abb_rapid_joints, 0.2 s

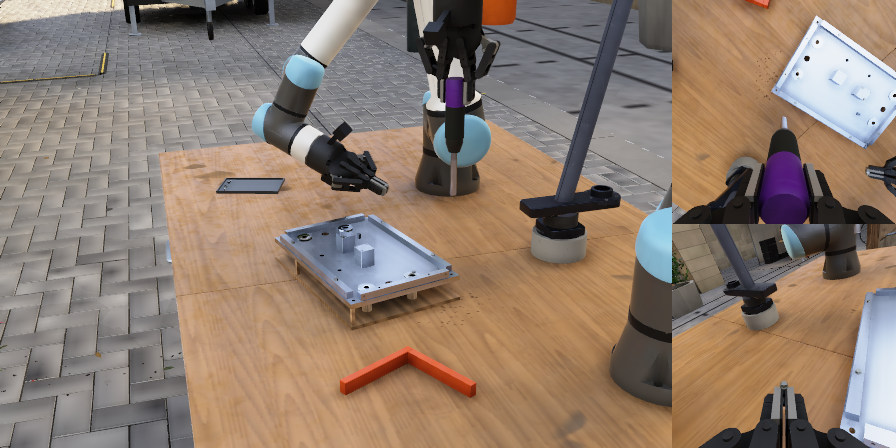R joints -12 11 129 75 60 28, 293 -210 860, -66 65 -37, 74 62 -24, 2. L joints 42 -17 104 87 89 87, 240 69 1110, -1 -2 -100, 70 -71 1, 31. Camera 708 1235 1393, -21 -90 -38, -97 24 -4
T_ROB_R: MoveAbsJ [-12.1,11.0,129.2,75.1,60.1,27.9], vmax, fine, tool0;
T_ROB_R: g_MoveTo 1.7;
T_ROB_L: MoveAbsJ [42.2,-16.8,103.8,87.1,88.8,86.9], vmax, fine, tool0;
T_ROB_L: g_MoveTo 31.2;

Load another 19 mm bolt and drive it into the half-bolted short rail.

T_ROB_R: MoveAbsJ [-6.8,15.7,128.9,69.6,52.5,16.5], vmax, fine, tool0;
T_ROB_R: g_MoveTo 0.2;
T_ROB_L: MoveAbsJ [42.2,-16.6,103.6,87.0,88.8,86.9], vmax, fine, tool0;
T_ROB_L: g_MoveTo 0.0;
